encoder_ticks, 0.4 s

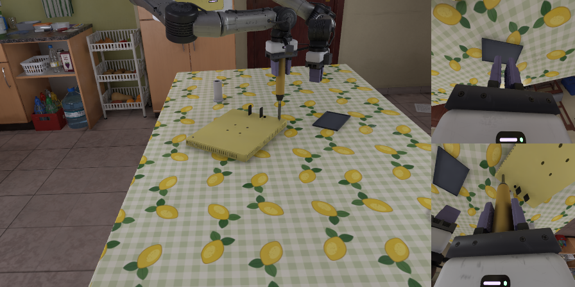R joints 73 0 -89 82 73 -89 -86, 478 112 218, 1 0 -100, -20 -98 0, 31. L joints 42 47 -54 105 60 -95 -106, 480 271 163, 0 0 -100, -46 89 0, 11. Torso joints 416. Base. Camera 1439 -606 571, -80 38 -47, 45 89 -6
2883,2052,1036,2980,2877,1039,1065,31,2526,2578,1434,3244,2727,963,844,11,416,0,0,2048

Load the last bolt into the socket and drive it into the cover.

2879,2053,1036,2975,2879,1041,1059,0,2526,2578,1434,3244,2727,963,844,11,416,0,0,2048
